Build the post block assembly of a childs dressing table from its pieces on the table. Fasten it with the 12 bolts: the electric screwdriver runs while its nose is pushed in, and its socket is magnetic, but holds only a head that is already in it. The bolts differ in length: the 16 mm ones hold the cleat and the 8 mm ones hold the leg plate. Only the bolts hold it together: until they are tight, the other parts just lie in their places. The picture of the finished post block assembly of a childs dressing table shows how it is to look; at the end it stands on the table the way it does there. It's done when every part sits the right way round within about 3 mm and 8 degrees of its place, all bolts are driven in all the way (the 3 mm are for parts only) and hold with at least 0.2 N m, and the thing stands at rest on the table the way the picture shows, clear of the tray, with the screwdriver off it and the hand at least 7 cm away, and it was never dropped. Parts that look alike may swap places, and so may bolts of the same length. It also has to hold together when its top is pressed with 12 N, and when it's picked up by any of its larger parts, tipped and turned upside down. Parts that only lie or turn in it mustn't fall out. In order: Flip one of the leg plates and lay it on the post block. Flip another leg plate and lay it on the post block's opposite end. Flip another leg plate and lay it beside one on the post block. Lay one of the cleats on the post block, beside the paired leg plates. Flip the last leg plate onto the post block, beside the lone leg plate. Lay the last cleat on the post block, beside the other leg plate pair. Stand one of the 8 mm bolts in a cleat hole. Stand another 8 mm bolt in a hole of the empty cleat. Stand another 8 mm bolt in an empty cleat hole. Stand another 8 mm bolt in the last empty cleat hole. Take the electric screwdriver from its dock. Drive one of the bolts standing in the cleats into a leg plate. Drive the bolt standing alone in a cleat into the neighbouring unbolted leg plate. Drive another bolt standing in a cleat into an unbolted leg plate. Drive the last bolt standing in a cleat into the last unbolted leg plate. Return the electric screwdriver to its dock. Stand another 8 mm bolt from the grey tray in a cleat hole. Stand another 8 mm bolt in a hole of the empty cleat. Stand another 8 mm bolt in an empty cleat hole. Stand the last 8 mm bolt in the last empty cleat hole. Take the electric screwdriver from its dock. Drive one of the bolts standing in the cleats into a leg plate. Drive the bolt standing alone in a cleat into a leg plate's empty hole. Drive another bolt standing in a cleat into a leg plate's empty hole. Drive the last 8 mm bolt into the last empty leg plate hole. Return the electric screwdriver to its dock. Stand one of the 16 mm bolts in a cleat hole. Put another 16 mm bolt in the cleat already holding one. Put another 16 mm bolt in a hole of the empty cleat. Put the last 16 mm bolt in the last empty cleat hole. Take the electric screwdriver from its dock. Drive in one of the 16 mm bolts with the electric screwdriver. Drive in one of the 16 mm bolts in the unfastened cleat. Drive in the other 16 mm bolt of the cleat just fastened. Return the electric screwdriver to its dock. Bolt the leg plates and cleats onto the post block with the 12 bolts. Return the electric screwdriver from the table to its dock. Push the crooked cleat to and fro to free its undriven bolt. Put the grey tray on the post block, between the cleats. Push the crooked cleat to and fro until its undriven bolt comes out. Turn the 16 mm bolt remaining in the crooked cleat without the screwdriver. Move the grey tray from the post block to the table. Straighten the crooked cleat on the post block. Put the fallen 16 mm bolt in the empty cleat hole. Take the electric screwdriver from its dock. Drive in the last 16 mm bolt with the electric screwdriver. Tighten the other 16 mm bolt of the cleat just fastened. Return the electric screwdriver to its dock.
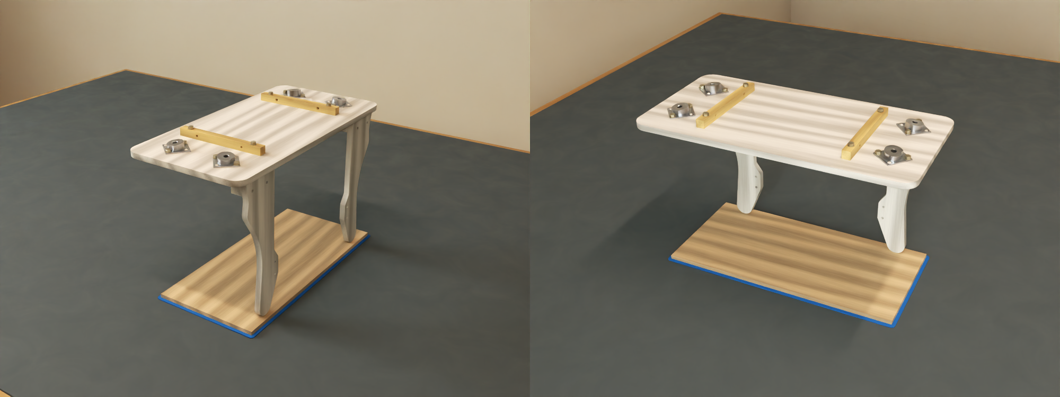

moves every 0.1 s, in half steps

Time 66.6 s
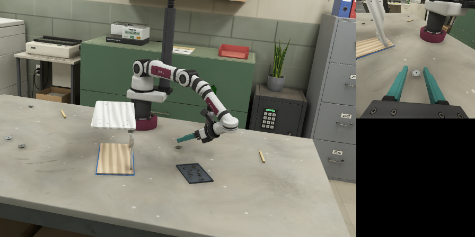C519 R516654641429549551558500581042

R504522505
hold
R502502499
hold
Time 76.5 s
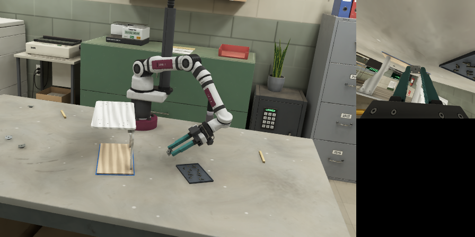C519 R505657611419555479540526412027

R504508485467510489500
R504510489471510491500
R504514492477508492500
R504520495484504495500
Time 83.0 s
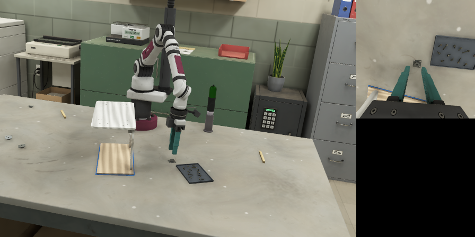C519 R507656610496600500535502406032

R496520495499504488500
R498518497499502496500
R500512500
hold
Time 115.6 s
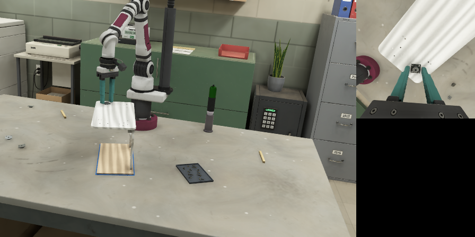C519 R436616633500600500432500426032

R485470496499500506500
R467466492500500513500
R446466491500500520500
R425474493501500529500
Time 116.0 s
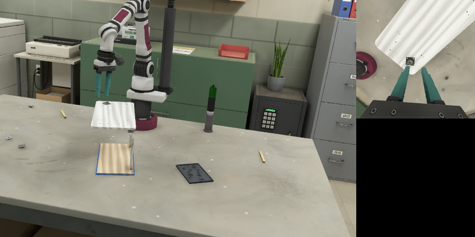C519 R430610632491600499433493426032

R409486498503498535500
R398494501506498538500
R396498505510496540500
R396498507510494540510
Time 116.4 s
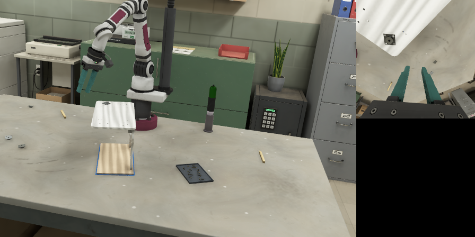C519 R412608631470595502436481425032

R399498508511492539500
R403498507513490538500
R405500503513488538500
R410502502515486536500
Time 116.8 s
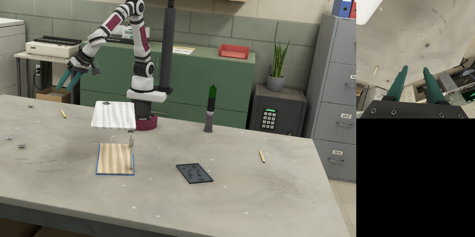C519 R389607632444582507449472419042

R414506499516482535500
R420510497517480532500
R428514491516478528500
R436520485515474526500
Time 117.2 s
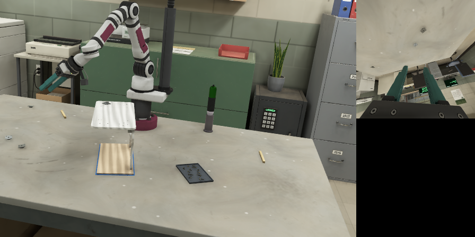C519 R372609631426567507467472410042

R442526478515470524500
R448532474517468520500
R456540471518468517500
R463550467517466512500
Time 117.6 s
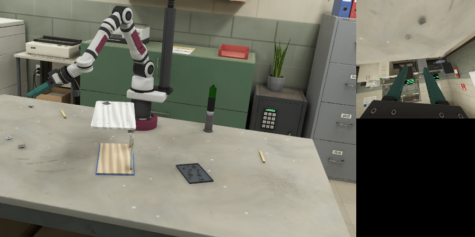C519 R361615626417555497490480402042

R472558466516464508500
R482566466516464505500
R494572465516462501500
R501580467515464496500
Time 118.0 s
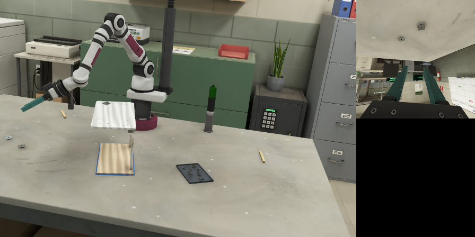C519 R357628619417553482516492402042

R505584474514466495500
R507580480511472494500
R509570486509478496500
R507552492505486496500
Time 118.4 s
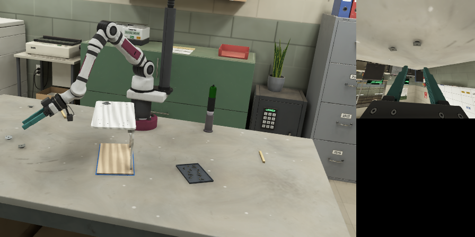C519 R358644614423557471535500406042

R505534496503494498500
R502518499
hold
hold
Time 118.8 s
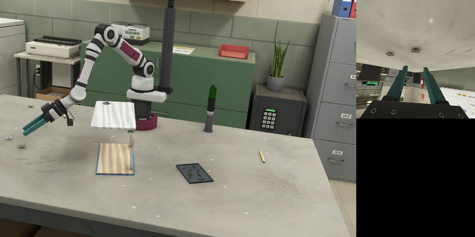C519 R358649613425558470537501407042

hold
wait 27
R500502500500498500495
R498506501
R497514500
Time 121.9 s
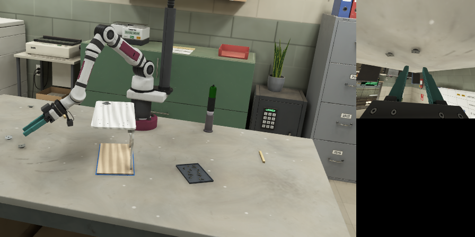C519 R358650614425559470538501407037

R494526499500502500500
R493536500
R491544502
R493546500
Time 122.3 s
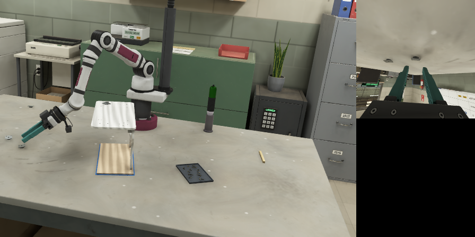C519 R357657613425559470537501407037

R494540499
R497530502
R498518501
R500510500
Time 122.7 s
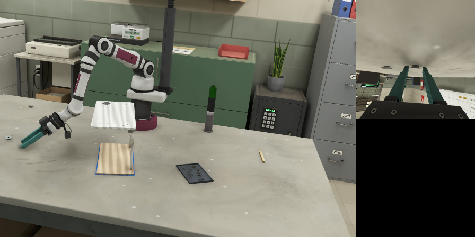C519 R356663613425558470537501407037

hold
R500502500
R500500500500500500487
hold
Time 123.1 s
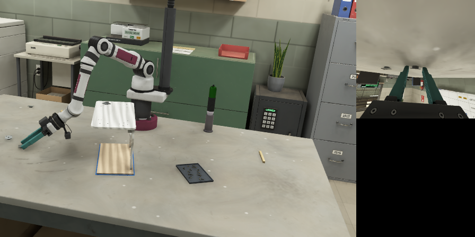C519 R356664613425558470537501407029

hold
hold
hold
R500500500500500500496
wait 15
R498494501
R498484504
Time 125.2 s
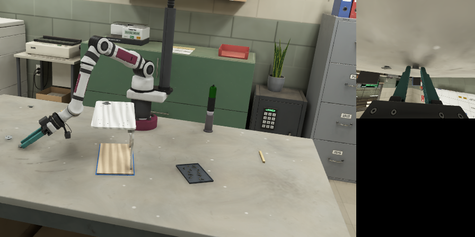C519 R356663614425558470537501407027

R493472510500506500500
R485460521500512503500
R475448541501520504500
R467438559504526505500
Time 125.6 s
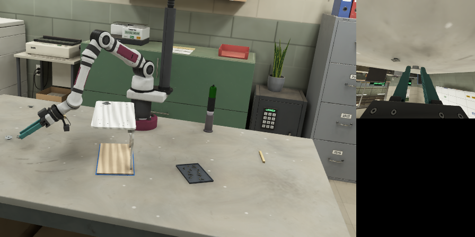C519 R352654620421557478528501404027

R464438572502532503500
R465442581502538503500
R474446586503540500500
R484450586503540498500
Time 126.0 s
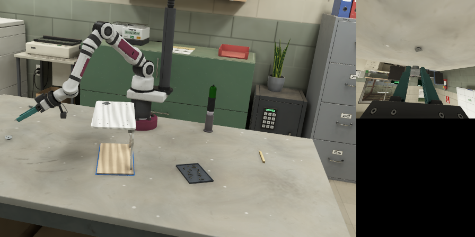C519 R346642637418557499503503400027

R493458585504540495500
R502464583502540493500
R511472579502540489500
R519480573499538486500
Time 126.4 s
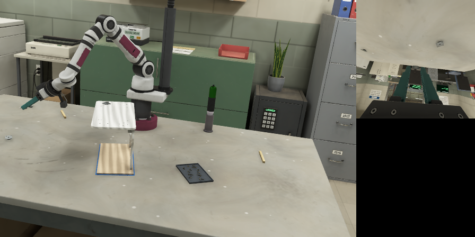C519 R347635653424562522476504403027

R528490564500536483500
R534496559498534481500
R540502550496532478500
R545510544494530475500
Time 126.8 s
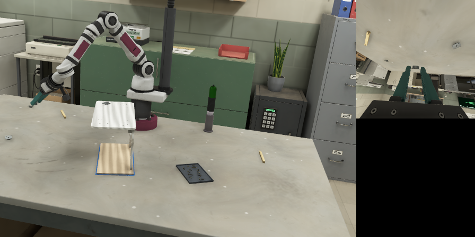C519 R354634665440572536455507411027

R551516535493528473500
R555518527491526472500
R558520517490524470500
R559522509489522468500
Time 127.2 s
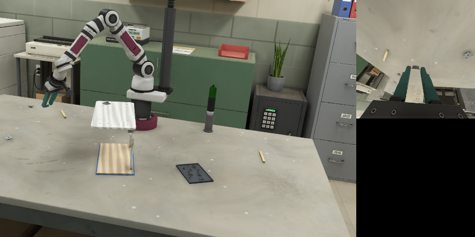C519 R364637670460583539443511419027

R561524502488520467500
R562526496485520466500
R561526492483518468500
R561524485483516468500
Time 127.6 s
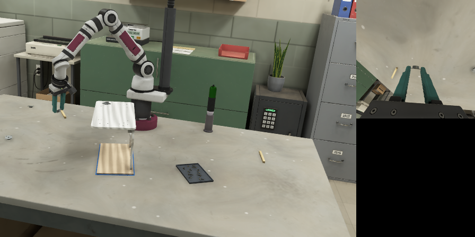C519 R376642670485593535436517425027

R562524479482514466500
R560524473481514467500
R557522470479514468500
R555520467477514469500
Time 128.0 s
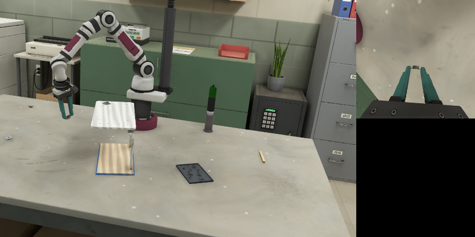C519 R389647665509597523433523429027

R554518462476514471500
R552516459476514471500
R548512454474514472500
R543510451473514473500
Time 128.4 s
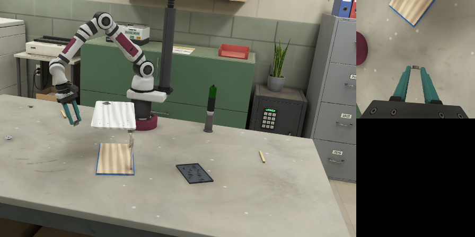C519 R401651655533594503431526432027

R539510449473516473500
R533508448472516476500
R528506447471516477500
R521504445470518480500
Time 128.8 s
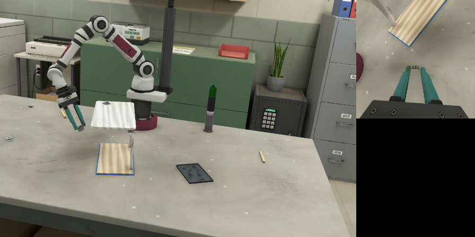C519 R408652645548586481428525435027

R514504442468518481500
R506504441470520483500
R495502444469522485500
R488502444469522488500
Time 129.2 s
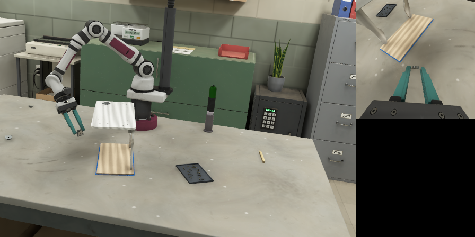C519 R409653633553573457422521441027

R481504444470524490500
R472506446468524491500
R463508450470526493500
R455508453470528497500
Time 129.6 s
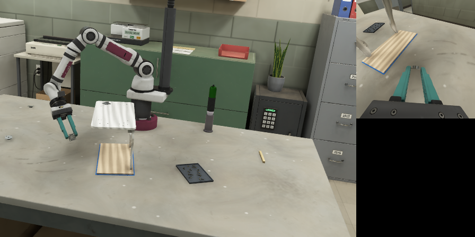C519 R403654622548558435414515451027

R449510458473530500500
R441512461474530502500
R435514466475532503500
R433516473476532505500
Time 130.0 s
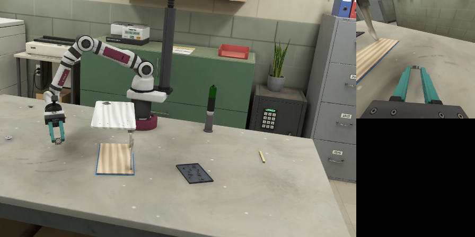C519 R390656614532545417406507468027

R434520482480530507500
R442522488483524508500
R458524494489518506500
R475524496492512503500
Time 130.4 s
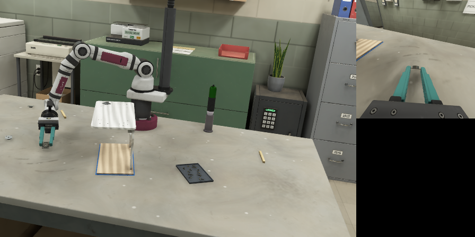C519 R380660611518536409402500481027

R489522498497508502500
R497516500
hold
R500504500
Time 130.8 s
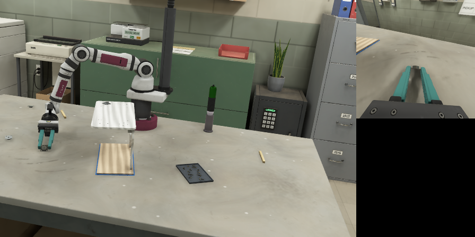C519 R379663611515535408401499484027

hold
R500502500500500500515
R500502500500500500511
hold
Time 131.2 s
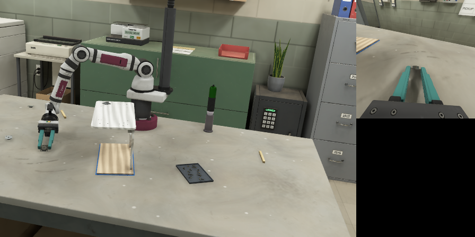C519 R379663611515535408401499484028

hold
hold
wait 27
R500498500
R500492500
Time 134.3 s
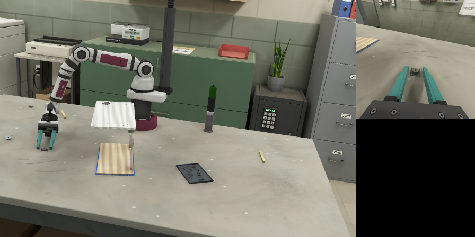C519 R379663611515535408401499484038

R506484498502498499500
R514476495505494496500
R522472493508488494500
R532470489511482492500
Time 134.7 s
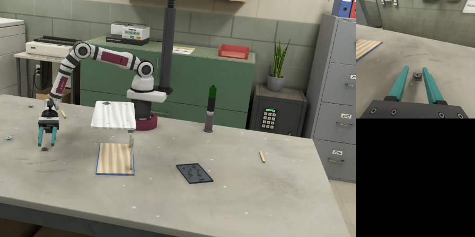C519 R382659610520538410402502480038

R540474487516478488500
R546478488520476487500
R546484495524476489494
R543488501528476491500
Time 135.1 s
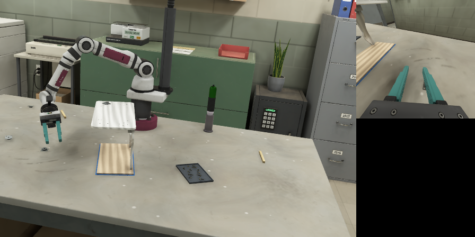C519 R391654608537548420407514466038

R537492503531480495500
R528496504532482496500
R519500506533484501500
R513502508534486502500
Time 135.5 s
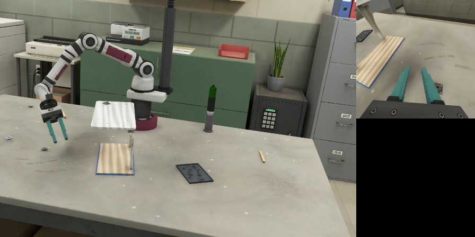C519 R397653609547564439413524458032

R506504508535490507500
R500506510534494509500
R493508510534496512500
R487508510535498514500
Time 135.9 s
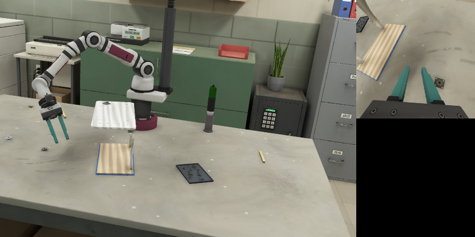C519 R397654611546578457413529460032

R482506509534500515500
R477506509532504519500
R473504507529506523500
R468504504528506524500
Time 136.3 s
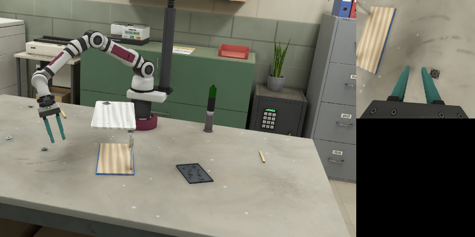C519 R392656613532592479408525469032

R464502502526508525500
R464500499525510527500
R462498496520510527500
R461500494517510527500
